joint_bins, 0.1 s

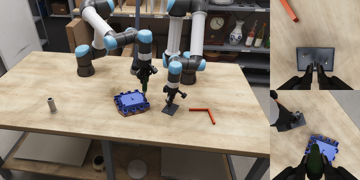R joints 43 22 81 103 89 -5, 438 113 231, 0 2 -100, 74 -67 -1, 30. L joints 0 1 139 140 90 66, 422 284 48, -1 -1 -100, 91 -41 0, 11. Camera 1449 198 917, -79 -11 -60, -14 99 0

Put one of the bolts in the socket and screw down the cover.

128 128 128 128 128 128 31 128 128 128 128 128 128 33
